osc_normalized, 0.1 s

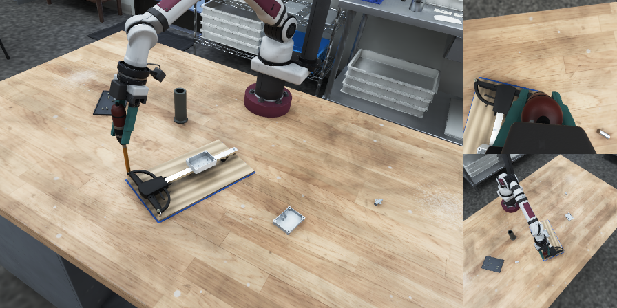R 574 -143 919, 34 -8 -94, -23 -97 0, 32. Camera 1030 378 1448, -68 -33 -66, -50 86 8

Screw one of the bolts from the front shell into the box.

[0.001, 0.001, 0.013, 0.000, 0.000, 0.000, 0.99]
